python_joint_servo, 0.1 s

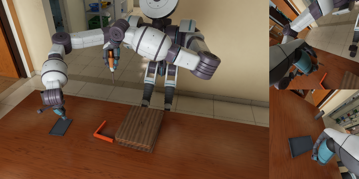R joints 123 53 -108 82 -84 107 -24, 698 -448 87, -11 26 -96, -69 -72 -12, 0, tips 24 51 133, 28 66 135, 9 55 82. L joints 124 16 -70 106 -67 79 146, 517 -184 391, 12 2 -99, 57 82 8, 24, tips 21 -34 153, 33 -79 154, 9 -79 154. Torso joints 394. Base. Camera 1537 259 971, -79 -24 -56, -28 96 -2
right.servo_j([2.144, 0.933, -1.885, 1.433, -1.471, 1.876, -0.420])
right.gripper.move(0.000)
right.move_thumb(0.024, 0.051, 0.133)
right.move_index(0.028, 0.066, 0.135)
right.move_middle(0.009, 0.055, 0.082)
left.servo_j([2.165, 0.281, -1.229, 1.842, -1.175, 1.379, 2.547])
left.gripper.move(0.024)
left.move_thumb(0.021, -0.034, 0.153)
left.move_index(0.033, -0.079, 0.154)
left.move_middle(0.009, -0.079, 0.154)
torso.move(0.394)
base.move(0.000, 0.000, 0.000)

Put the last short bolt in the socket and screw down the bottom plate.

right.servo_j([2.206, 0.929, -1.937, 1.416, -1.250, 1.892, -0.401])
right.move_thumb(0.025, 0.053, 0.132)
right.move_index(0.028, 0.064, 0.134)
left.servo_j([2.179, 0.278, -1.222, 1.837, -1.168, 1.387, 2.551])
left.gripper.move(0.009)
left.move_thumb(0.022, -0.058, 0.145)
left.move_index(0.031, -0.068, 0.151)
left.move_middle(0.008, -0.069, 0.150)
torso.move(0.388)
